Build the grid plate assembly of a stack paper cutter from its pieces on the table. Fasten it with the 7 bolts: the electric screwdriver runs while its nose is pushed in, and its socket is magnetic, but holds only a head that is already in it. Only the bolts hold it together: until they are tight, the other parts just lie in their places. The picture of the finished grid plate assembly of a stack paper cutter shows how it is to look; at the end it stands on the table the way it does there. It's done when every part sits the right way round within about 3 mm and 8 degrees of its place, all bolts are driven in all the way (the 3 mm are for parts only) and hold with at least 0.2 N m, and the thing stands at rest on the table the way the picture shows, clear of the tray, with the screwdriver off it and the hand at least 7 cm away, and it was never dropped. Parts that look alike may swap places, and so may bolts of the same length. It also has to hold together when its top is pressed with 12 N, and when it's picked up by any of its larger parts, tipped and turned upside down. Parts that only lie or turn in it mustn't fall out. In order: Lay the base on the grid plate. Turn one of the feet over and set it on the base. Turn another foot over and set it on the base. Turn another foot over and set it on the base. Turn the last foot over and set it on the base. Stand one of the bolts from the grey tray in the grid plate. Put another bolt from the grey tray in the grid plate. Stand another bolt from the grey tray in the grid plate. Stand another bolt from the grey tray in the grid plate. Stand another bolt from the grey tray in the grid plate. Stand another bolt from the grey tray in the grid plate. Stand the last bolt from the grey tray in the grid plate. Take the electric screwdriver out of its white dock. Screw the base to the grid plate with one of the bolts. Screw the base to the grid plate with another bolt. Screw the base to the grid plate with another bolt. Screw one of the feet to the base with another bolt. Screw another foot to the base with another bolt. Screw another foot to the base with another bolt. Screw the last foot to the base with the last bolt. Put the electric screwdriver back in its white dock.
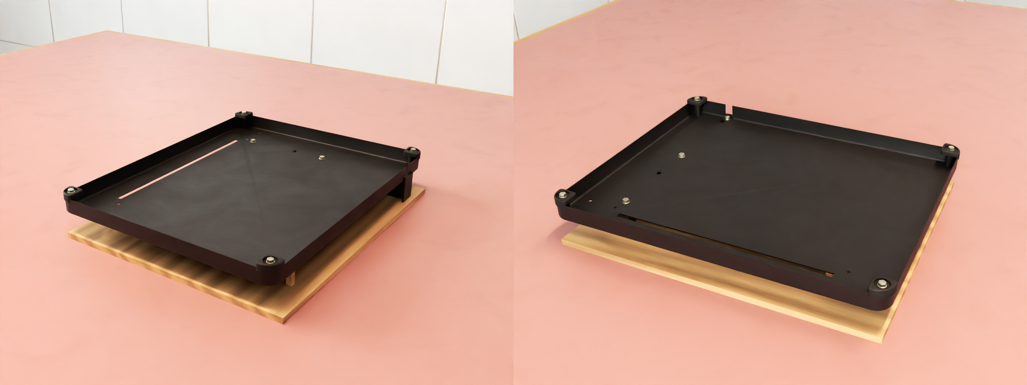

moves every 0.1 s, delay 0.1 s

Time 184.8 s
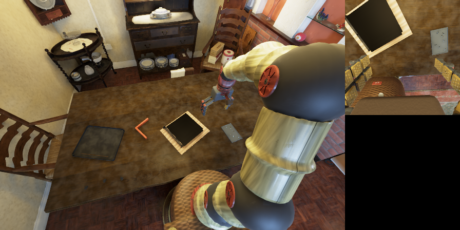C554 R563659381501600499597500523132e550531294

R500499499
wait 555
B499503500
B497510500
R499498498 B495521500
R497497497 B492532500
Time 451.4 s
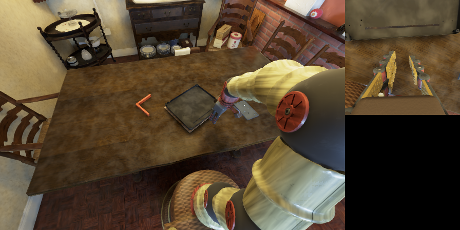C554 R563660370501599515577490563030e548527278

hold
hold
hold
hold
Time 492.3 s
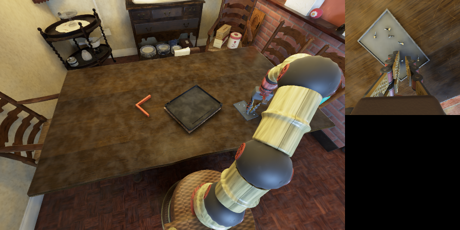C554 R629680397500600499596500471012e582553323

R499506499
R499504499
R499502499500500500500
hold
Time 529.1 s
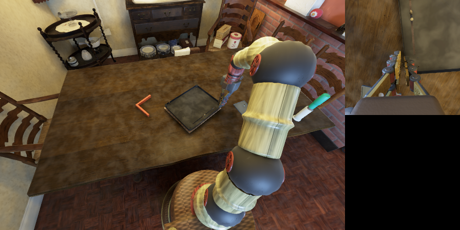C554 R574664397492598484443509581006e560543320

R455510482494506503500
R464513486495504502500
R475512491496503502500
R486508496
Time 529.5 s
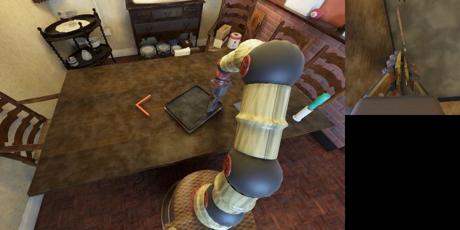C554 R557668391489597477448514584006e554543320

hold
R499500499
hold
hold
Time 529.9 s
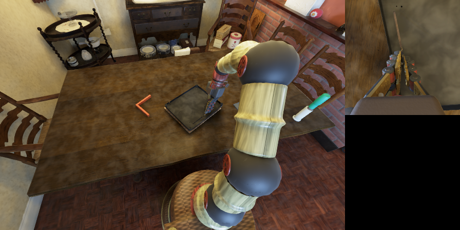C554 R555670390487596476449515585006e553544321

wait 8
R500501498501501500500
R500504498501502501500
R499506497502502501500
R499507498502502501500
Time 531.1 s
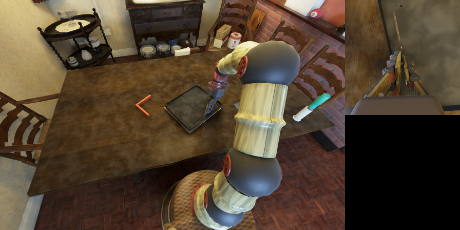C554 R555671390486596477450514586006e553544321

R499506498
R500504499
hold
R500500500
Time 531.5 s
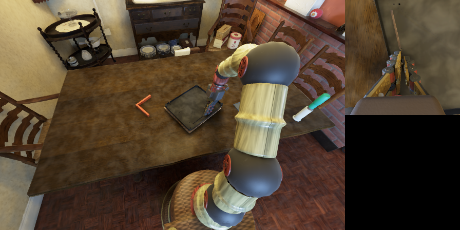C554 R555674390485597478452512587006e554544322

hold
R500499499
hold
hold
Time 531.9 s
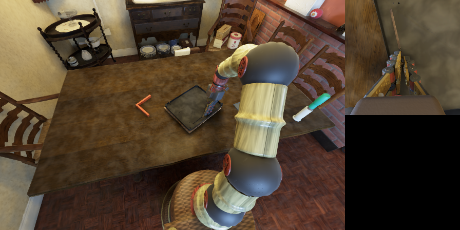C554 R555675390485597478452512587006e554544322

hold
hold
R500498499
hold
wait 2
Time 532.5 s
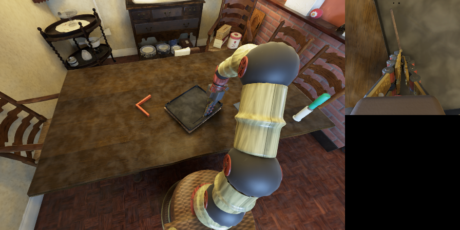C554 R555675390485597479452512587006e554544322

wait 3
R499498500
hold
hold
R499499499
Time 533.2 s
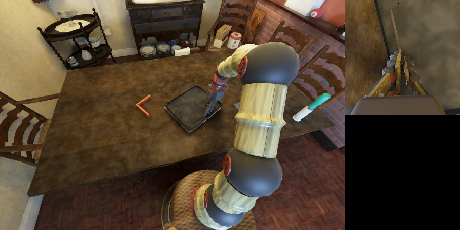C554 R555674390485597479452512587006e554544322

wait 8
R501499499
hold
hold
hold
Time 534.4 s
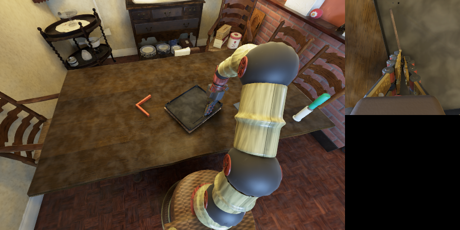C554 R555675390485597479452512587006e554545322

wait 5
R499498499500500500506
hold
hold
hold
hold
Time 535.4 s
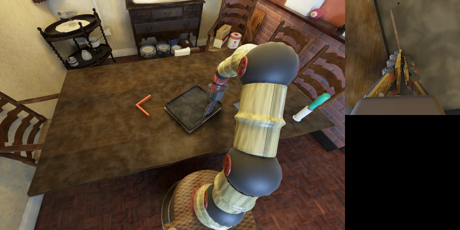C554 R555675390485597478452512587006e554545322

hold
R500499499
hold
hold
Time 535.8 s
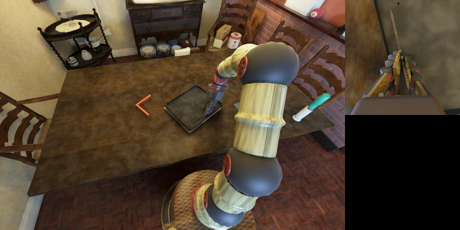C554 R555674390485597478452512587012e554545322

hold
hold
hold
hold
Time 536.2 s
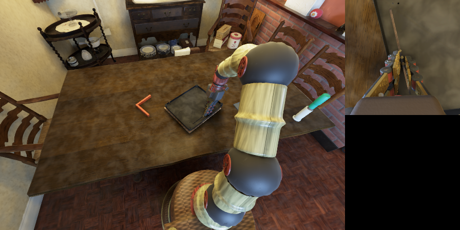C554 R555675390485597478452512587012e554545322

hold
hold
hold
hold
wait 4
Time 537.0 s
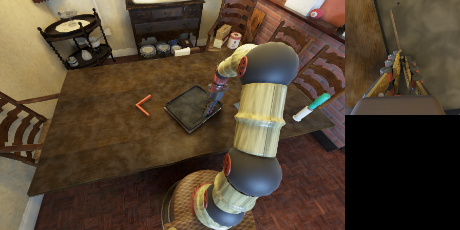C554 R555675390485597478452512587012e554545322

hold
hold
hold
hold
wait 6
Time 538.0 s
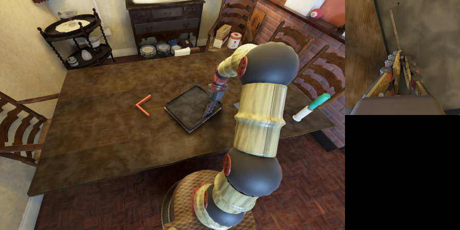C554 R555675390485597478452512587012e554545322

R501497499
R502492499500501500500
R506485500500503499503
R515477502501506498500
R526474504501511496500
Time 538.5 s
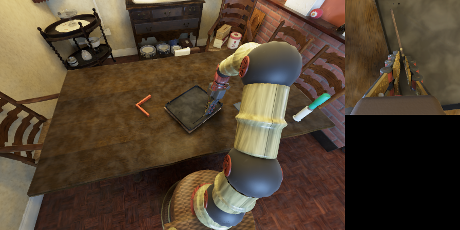C554 R556671390485597479454512588012e554544321

R539478506501517495500
R546485508500520494500
R551491509501522493500
R550495511501523492500
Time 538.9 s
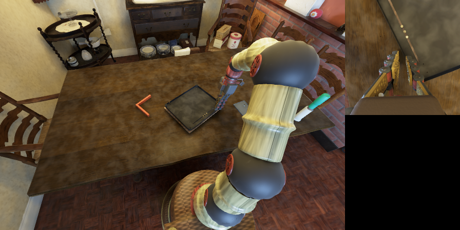C554 R573663394488598483477514596015e558542318

R550498511502523493500
R550499512502523493500
R552500511503523493500
R553500511503523493500
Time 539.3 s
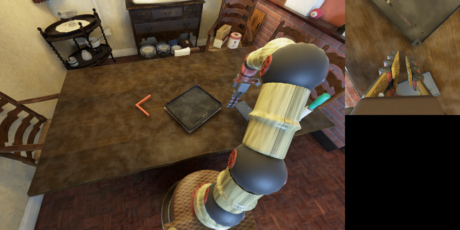C554 R593663399492599489511512599015e566544319

R554500510503522494500
R553503510504521495500
R551510509504520495500
R546517508504519495500
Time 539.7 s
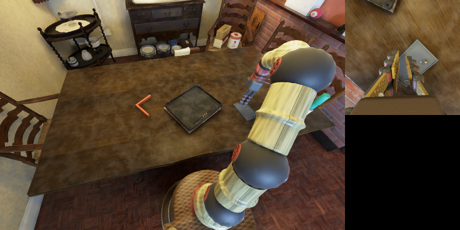C554 R613664403496600494537507592015e574548322

R539524507503516496500
R529526506503511497500
R516523503502507498500
R507514500
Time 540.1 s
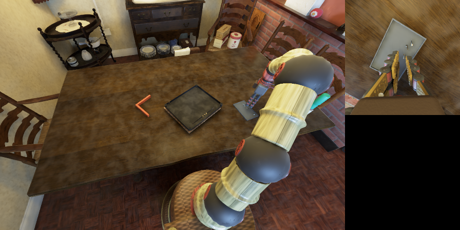C554 R630674407499600499558501581015e582555327

R501506499
hold
hold
hold
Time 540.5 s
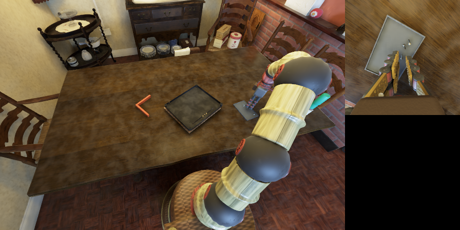C554 R631677407500600500560500580015e584556328

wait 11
R499500499500501500500
R498504499
R497509499500501500500
R497510498
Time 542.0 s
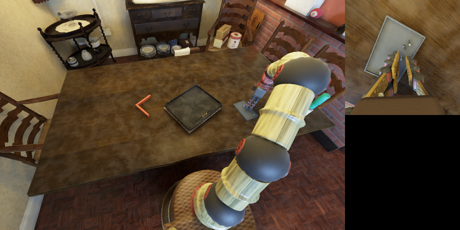C554 R631679407500600500560500580015e584557328

R498508498
R498505498
R498503499
hold
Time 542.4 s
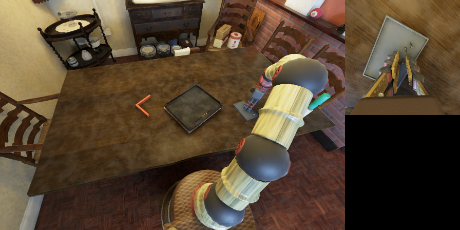C554 R630683407500600500561500579015e584558329

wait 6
R499500499500500500492
hold
R498500500
hold
hold
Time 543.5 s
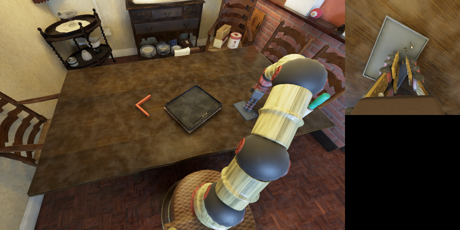C554 R630683407501600499561500579014e584558330

R499499499500500500497
hold
hold
hold
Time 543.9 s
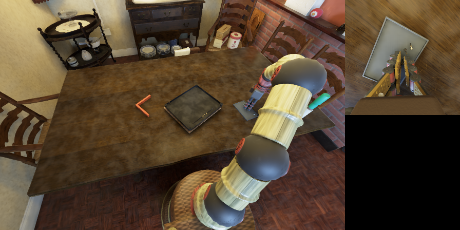C554 R630683407501600499561500579006e584558330

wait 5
R499496498
R499491498
R496480497501499499500
R491469495501496499500
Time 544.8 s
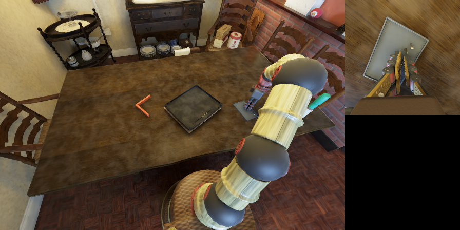C554 R630682407500600499561500579006e584558329

R480463493500492498500
R470465491500488497500
R459472490500485496500
R452480488499482495500
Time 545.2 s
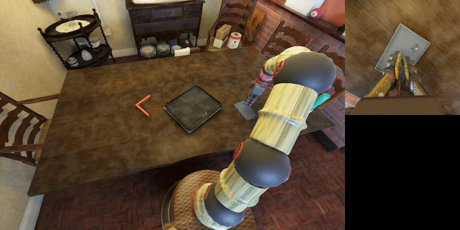C554 R622669405503600500552498585006e576549322

R448487486498480495500
R448492485498479495500
R448494484498479495500
R448497483498479495500
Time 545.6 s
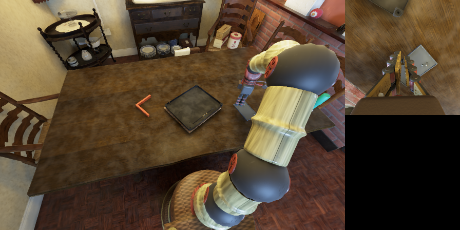C554 R603664399511599501527496596006e564541314

R447498484497478495500
R447498484496477495500
R447499484496477495500
R449499484496477495500
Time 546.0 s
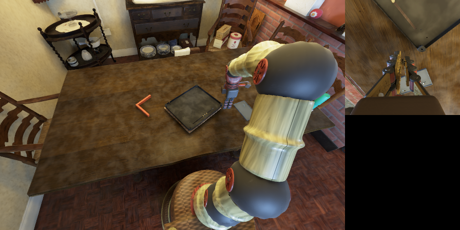C554 R582663393519598502496499600006e553536306

R450500484495477495500
R450501485494477495500
R452506486494478496500
R456510489494480496500
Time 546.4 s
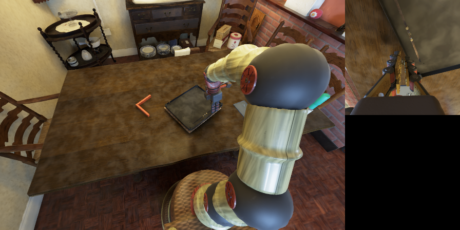C554 R561664387526596503464507593006e545534301

R467513491495485497500
R480512494497490498500
R491508496499495500500
hold
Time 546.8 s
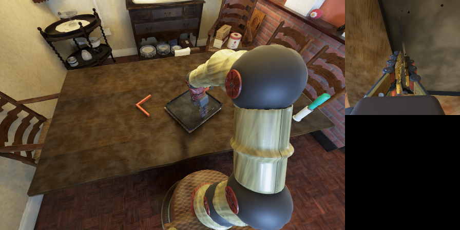C554 R547668383531595503446515583006e539535302

hold
R501499499500500501500
hold
hold
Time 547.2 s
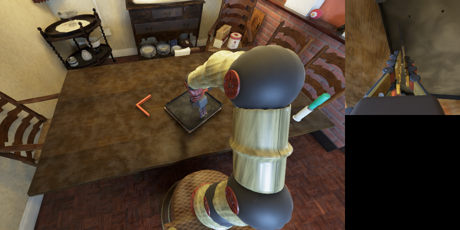C554 R546670383531595504443515581006e539535302

hold
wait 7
R500501499
R500504498
R500506498500499500500
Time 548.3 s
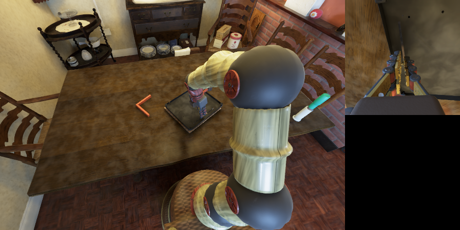C554 R546670383531595504443515581006e539535302

R500507498
R500506499
R500505499
R501503500
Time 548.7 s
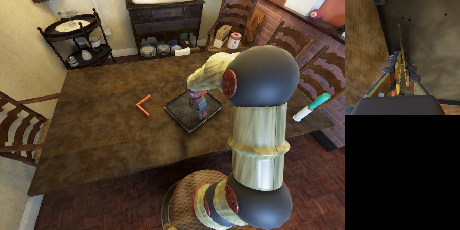C554 R546673382531595504443515580006e539536303

R501501499
hold
hold
hold
hold
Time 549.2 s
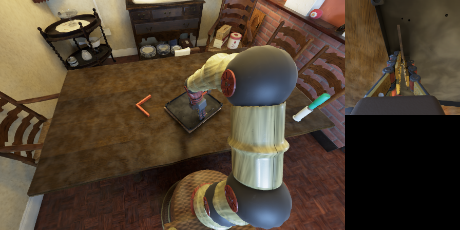C554 R546674382531595504443515580006e539537304

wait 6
R501499500500500500506
hold
hold
hold
hold
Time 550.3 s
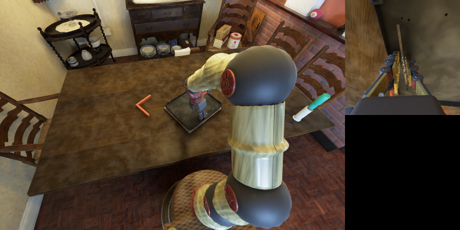C554 R546675382531595504443515580012e539537304

hold
R500499499
hold
hold
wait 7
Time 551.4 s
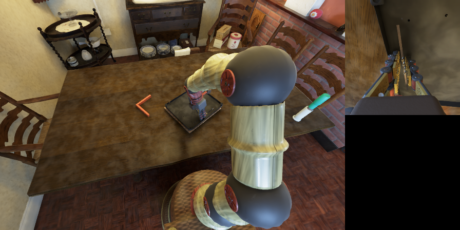C554 R545675382531595504443515580012e538537304

hold
hold
hold
hold
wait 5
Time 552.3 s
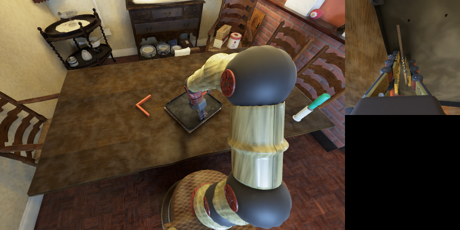C554 R545675382531595504443515580012e538537304

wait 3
R501497499
R502492500500501500500
R505486501501504501528
R512479504503509502500
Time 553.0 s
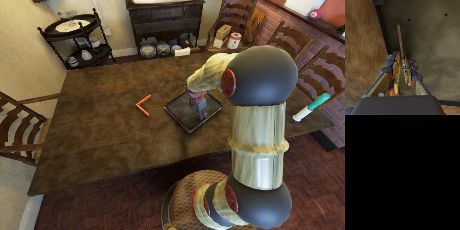C554 R546674382531595504443515581012e539537304

R521475507505516504500
R530477511506524506500
R536484514507530508500
R539492515507533508500
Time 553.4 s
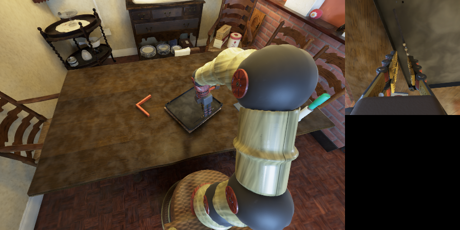C554 R553665386526596503461507592027e543534300

R541497515507533508500
R541499515506533507500
R542499516505534507500
R541499516504534507500
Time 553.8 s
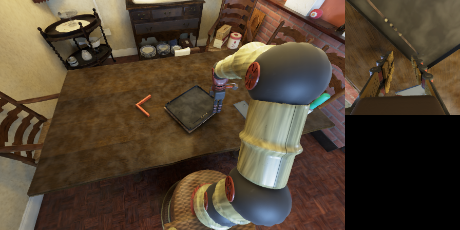C554 R569664392516599502506497600040e550535304

R542499516504534508500
R542498515503534508500
R544497515502534507500
R544496516500534507500
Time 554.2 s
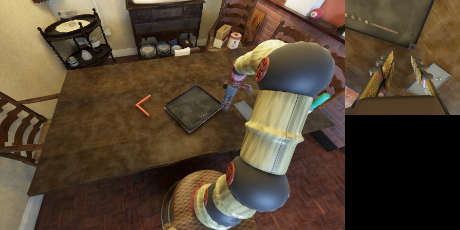C554 R586664399505600502553496585040e559539311

R543497517499534508500
R542499518499534508500
R542501518498533507500
R542505517497533507500
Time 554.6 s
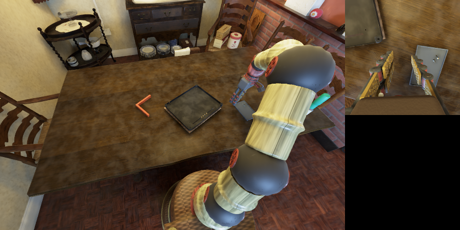C554 R604663407493600501587505550040e570546320

R541510516496532508500
R537518513496528507500
R530522510497523505500
R519520505498515503500
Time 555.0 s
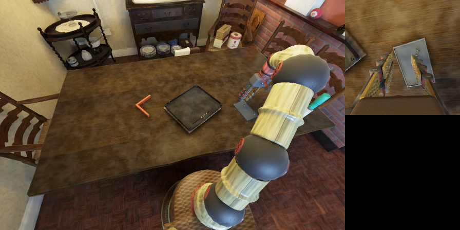C554 R619667413484599500598516511040e584557330

R509513502500508501500
R502505500501503500500
hold
R500498499
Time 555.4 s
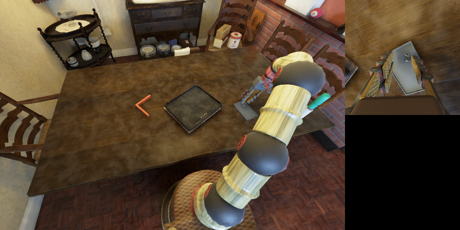C554 R626675415479598501597521492040e589563333

hold
hold
hold
hold
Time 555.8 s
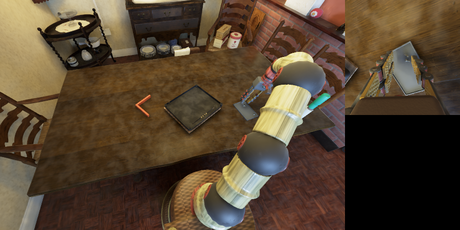C554 R627675415479598501598521492040e589563333

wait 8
R498501499
R497506499
R496510499
R497512499
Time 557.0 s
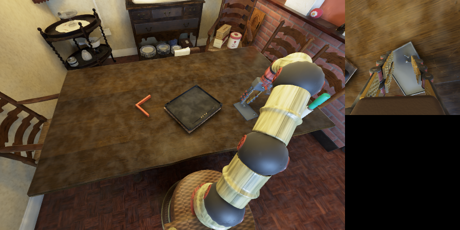C554 R626677415480598501598520492040e589563333

R498510499
R498507499
R498503499
hold
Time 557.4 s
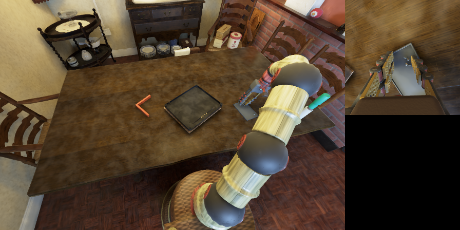C554 R626681415480598502598520492040e589565334

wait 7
R499499499
R499496499
R499492499
R499487499
